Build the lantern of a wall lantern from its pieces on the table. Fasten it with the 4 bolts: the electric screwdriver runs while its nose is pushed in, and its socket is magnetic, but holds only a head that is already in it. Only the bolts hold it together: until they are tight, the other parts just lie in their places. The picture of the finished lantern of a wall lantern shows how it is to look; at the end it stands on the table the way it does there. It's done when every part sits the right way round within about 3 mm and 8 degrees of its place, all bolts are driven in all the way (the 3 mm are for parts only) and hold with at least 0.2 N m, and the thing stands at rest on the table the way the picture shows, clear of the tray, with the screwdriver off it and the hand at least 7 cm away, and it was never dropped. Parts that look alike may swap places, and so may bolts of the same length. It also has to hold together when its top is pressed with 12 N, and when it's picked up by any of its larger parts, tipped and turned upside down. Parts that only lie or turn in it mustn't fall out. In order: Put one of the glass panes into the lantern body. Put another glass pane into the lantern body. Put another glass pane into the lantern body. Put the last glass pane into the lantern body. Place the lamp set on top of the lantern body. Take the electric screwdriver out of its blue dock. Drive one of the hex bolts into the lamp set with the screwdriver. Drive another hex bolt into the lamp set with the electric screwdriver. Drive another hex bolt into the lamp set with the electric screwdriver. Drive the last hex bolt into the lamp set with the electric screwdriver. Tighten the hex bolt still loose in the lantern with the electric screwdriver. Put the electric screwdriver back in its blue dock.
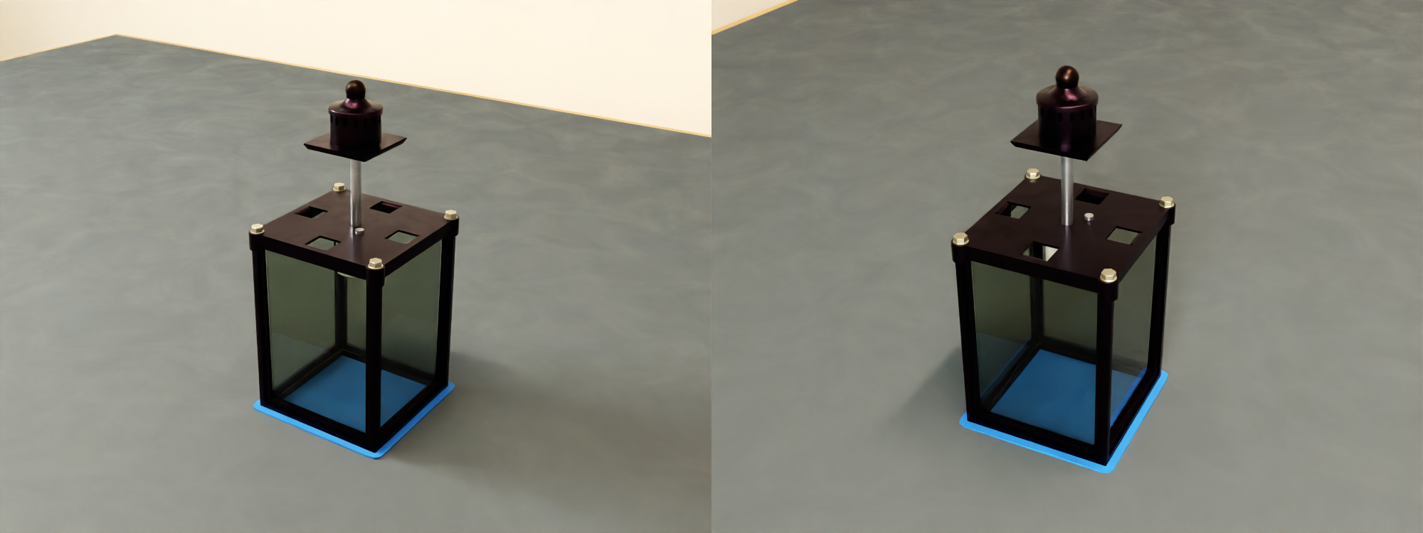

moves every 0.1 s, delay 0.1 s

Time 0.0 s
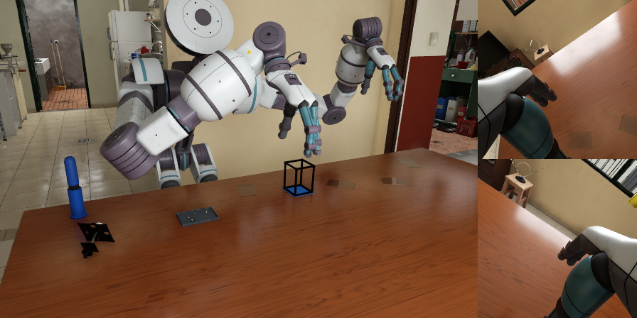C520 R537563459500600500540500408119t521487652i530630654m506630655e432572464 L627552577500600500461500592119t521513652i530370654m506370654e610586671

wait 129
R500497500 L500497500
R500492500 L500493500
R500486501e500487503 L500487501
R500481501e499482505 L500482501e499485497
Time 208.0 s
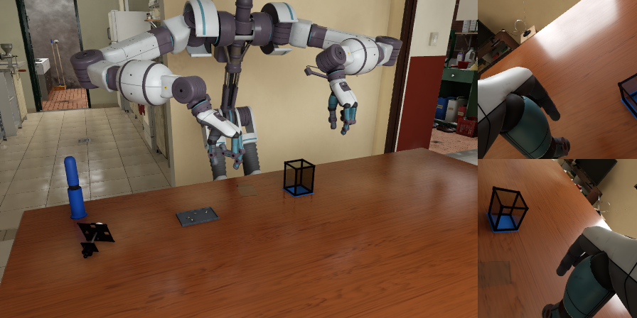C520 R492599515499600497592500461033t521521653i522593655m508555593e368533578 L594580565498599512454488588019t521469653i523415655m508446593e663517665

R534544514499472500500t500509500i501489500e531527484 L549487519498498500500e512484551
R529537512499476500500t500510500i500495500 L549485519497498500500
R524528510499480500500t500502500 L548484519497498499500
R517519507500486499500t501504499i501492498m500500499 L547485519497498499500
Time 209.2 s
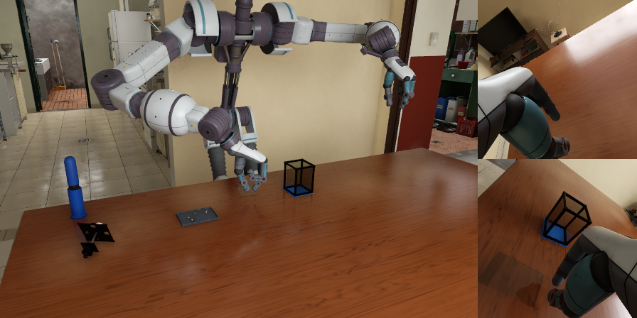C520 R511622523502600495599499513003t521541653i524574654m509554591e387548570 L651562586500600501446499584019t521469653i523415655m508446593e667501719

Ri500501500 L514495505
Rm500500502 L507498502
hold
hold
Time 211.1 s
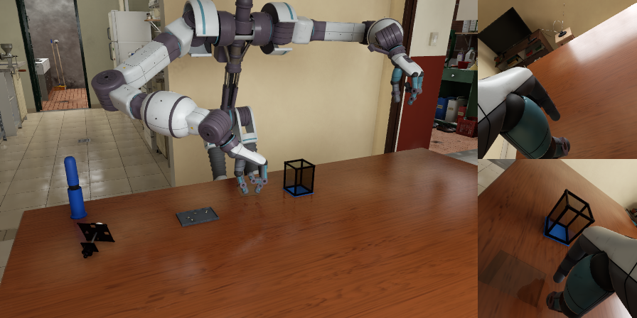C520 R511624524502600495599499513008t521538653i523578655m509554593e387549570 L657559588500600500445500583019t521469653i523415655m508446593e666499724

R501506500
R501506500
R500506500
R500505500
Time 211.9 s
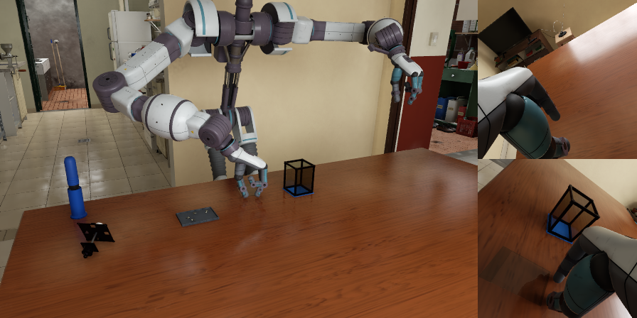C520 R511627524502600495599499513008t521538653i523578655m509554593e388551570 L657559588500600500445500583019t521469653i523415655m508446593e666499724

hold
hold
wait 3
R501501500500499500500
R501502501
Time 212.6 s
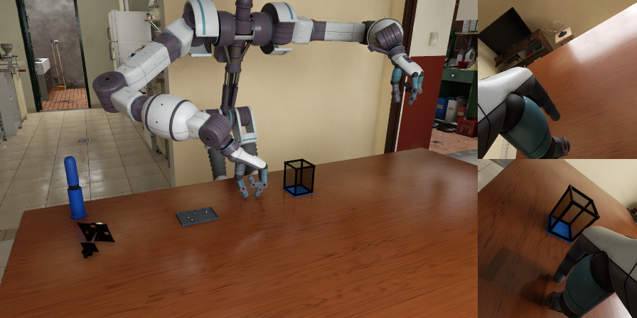C520 R511627524502600495599499513008t522538653i523578655m509554593e388551570 L657559588500600500445500583019t521469653i523415655m508446593e666499724

R501503503500499500500
R501504506500499500500
R500504510500498500500t500501499
R499505515500497500500
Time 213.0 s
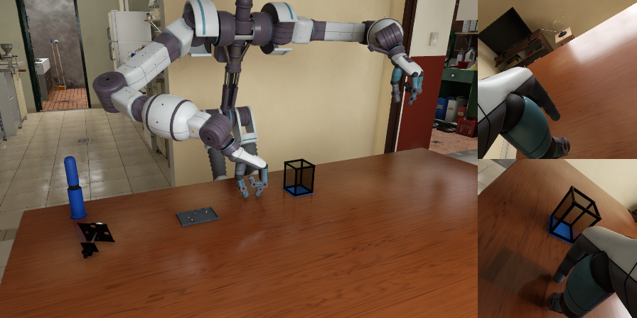C520 R512627525502600495599499515009t519537654i523578655m509554593e388551570 L657559588500600500445500583019t521469653i523415655m508446593e666499724

R497505520500497500500t502501499
R495505523500497500500t501500500i500501500
R494504526
R494504526501499501500
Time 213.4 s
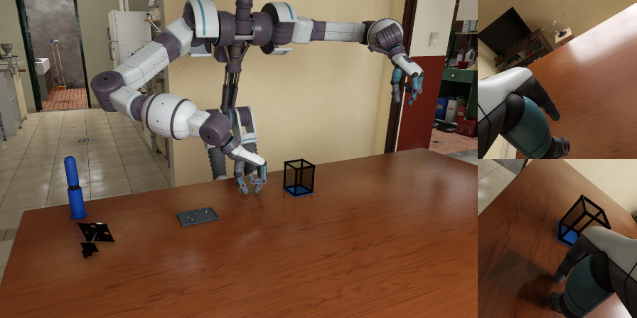C520 R511627532503600494598498518008t521538653i523578655m509554593e385550572 L657559588500600500445500583019t521469653i523415655m508446593e666499724

R494504527i500501500
R493504527501499501500
R493504527
R493504525i500499500m500500499
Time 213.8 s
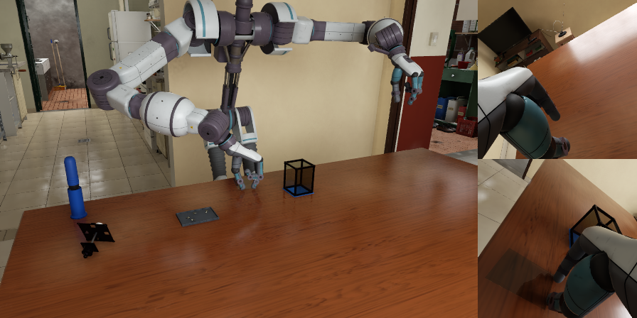C520 R509627542503600494598498519008t521538653i523578655m509554593e380549575 L657559588500600500445500583019t521469653i523415655m508446593e666499724

R493504523m500500498
R493504520m500500497
R495504515
R496504510
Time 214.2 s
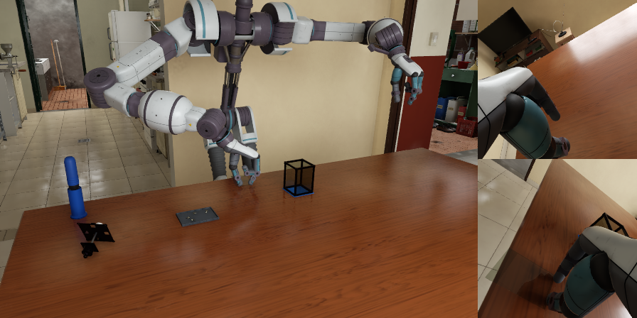C520 R506627550503600494598498519008t521538653i523578654m509555590e376548578 L657559588500600500445500583019t521469653i523415655m508446593e666499724

hold
Rm500500499
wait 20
R500504502
R500504503
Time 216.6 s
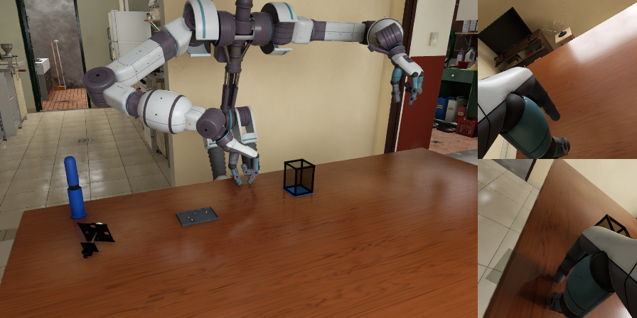C520 R506627551503600494598499519008t520538653i523578655m509555589e375548579 L657559588500600500445500583019t521469653i523415655m508446593e666499724

R500504504
R499504506t501501500
R498504507501501501500
R498504508e498497500
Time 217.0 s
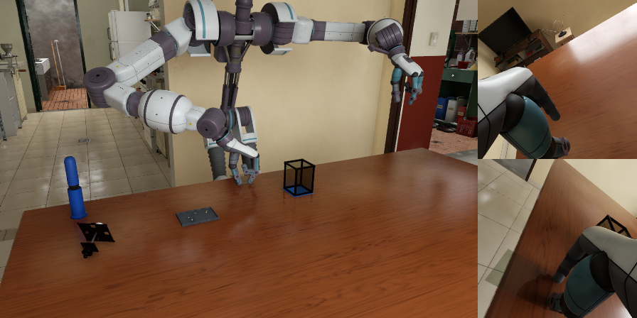C520 R506627552502600494598499519007t520538653i524577654m509555589e375548579 L657559588500600500445500583019t521469653i523415655m508446593e666499724

R498503506
R499501504500500500500
R499496502
R499490501501501499500
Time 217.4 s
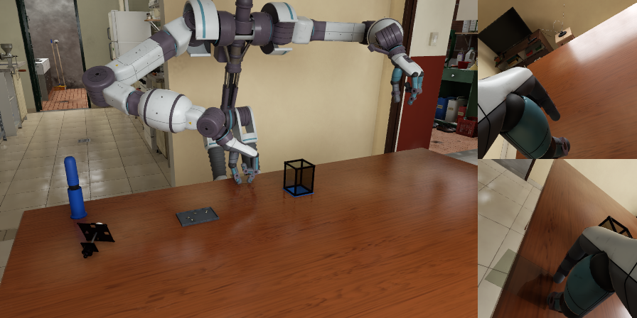C520 R506627553502600495598499518007t521539653i524577654m509555589e375547579 L657559588500600500445500583019t521469653i523415655m508446593e666499724

R497481501501503495500t501498500i500502500m500500501
R494475502501506491500t500496500i499504500m500500502
R490472505501510486500t500494500i499506500m500500503
R488472508502513482500
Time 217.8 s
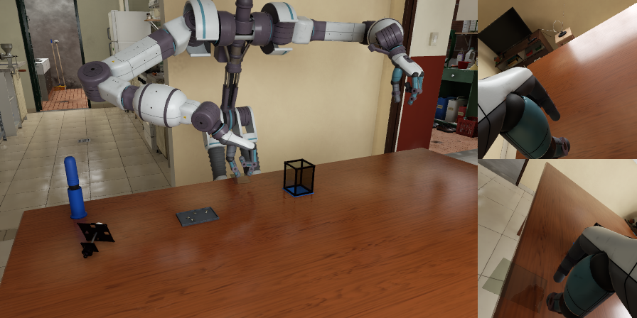C520 R504619554510599495599491512011t521536653i523580654m509554590e370543581 L657559588500600500445500583019t521469653i523415655m508446593e666499724

R486477514501515478500m500500502
R486482516500516477500
R490491515499513483500
R494496509499508489500
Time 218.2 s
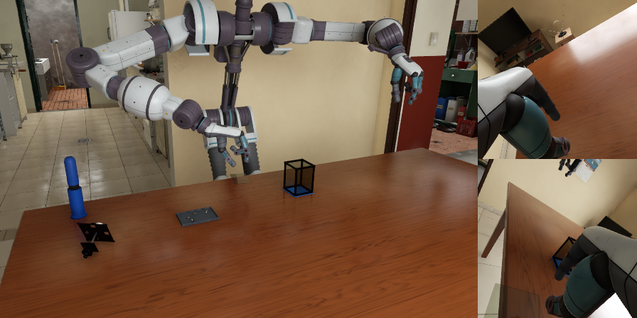C520 R500610559536593492593464492016t521533653i523583655m509554593e356531592 L657559588500600500445500583019t521469653i523415655m508446593e666499724

R498500506499505493500
R497501505499504494500
R498500507499504494500
R497499507499504494500
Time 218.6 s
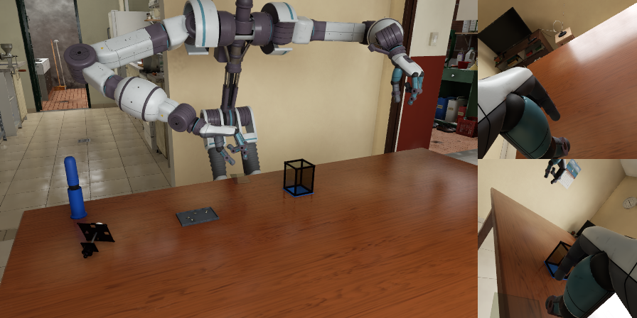C520 R499610561543589488589456486016t521533653i523583655m509554593e352528597 L657559588500600500445500583019t521469653i523415655m508446593e666499724

R498499508499504494500
R497499506499505495500
R498500506499505494500
R497502507498505494500
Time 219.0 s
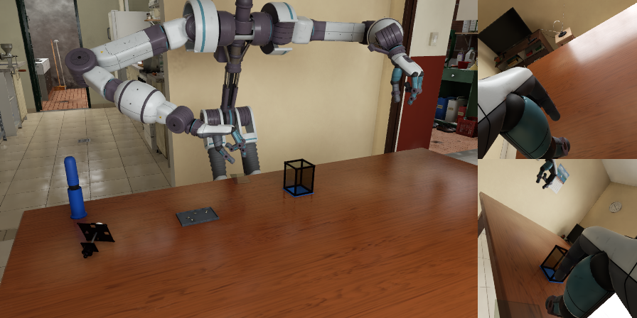C520 R499608564550585484583448481016t521533653i523583655m509554593e350532604 L657559588500600500445500583019t521469653i523415655m508446593e666499724

R497502507498505494500
R497502508498506494500
R497502507498506494500e497525539
R497502508498506494500
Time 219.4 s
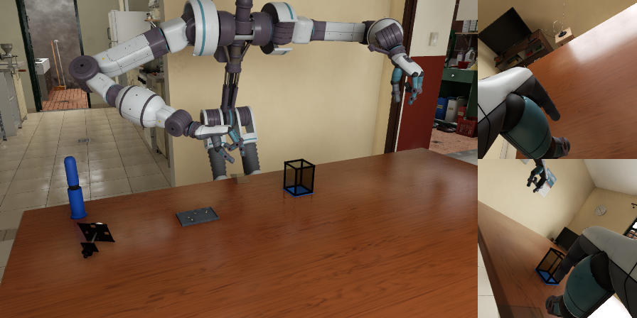C520 R498609566556580478577440477016t521533653i523583655m509554593e348540616 L657559588500600500445500583019t521469653i523415655m508446593e666499724

R497501508498505494500
R497502509497506493500
R497504514495510490500
R496507520493515486500
